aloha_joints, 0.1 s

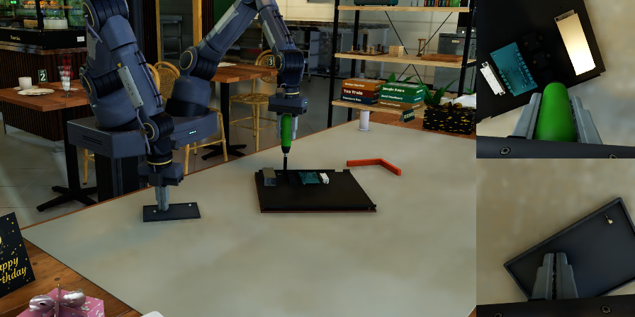R joints 13 46 -5 110 -30 25 -105, 409 -269 16, -4 7 -100, 89 45 0, 2. L joints -6 42 3 93 -28 51 -47, 505 151 148, 0 -1 -100, -96 -27 0, 31. Torso joints 532. Base. Camera 1395 -1073 546, -63 71 -30, 75 67 1
[-0.102, 0.735, 0.057, 1.622, -0.495, 0.897, -0.826, 0.28, 0.230, 0.805, -0.082, 1.912, -0.527, 0.434, -1.837, 0.01, 0.532, 0.000, 0.000, 0.000]

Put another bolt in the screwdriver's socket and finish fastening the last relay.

[-0.101, 0.745, 0.055, 1.621, -0.498, 0.884, -0.824, 0.00, 0.232, 0.810, -0.081, 1.909, -0.526, 0.434, -1.838, 0.00, 0.531, 0.000, 0.000, 0.000]
